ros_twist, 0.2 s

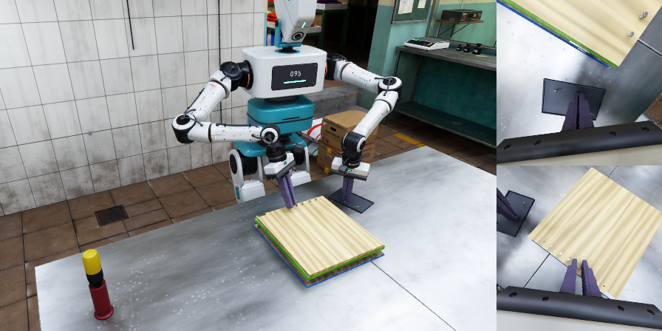R 479 -171 830, 31 20 -93, 55 -83 0, 12. L 454 90 777, -11 12 -99, -74 -67 0, 2. Base. Camera 1407 -735 1555, -81 35 -47, 39 92 2

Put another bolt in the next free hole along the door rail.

right_twist: {linear: {x: -0.002, y: 0.007, z: 0.039}, angular: {x: 0.00, y: 0.00, z: 0.00}}
right_gripper: {position: 0.012}
left_twist: {linear: {x: 0.002, y: -0.002, z: 0.010}, angular: {x: 0.00, y: 0.00, z: 0.00}}
left_gripper: {position: 0.004}
cmd_vel: {linear: {x: 0.000, y: 0.000}, angular: {z: 0.00}}
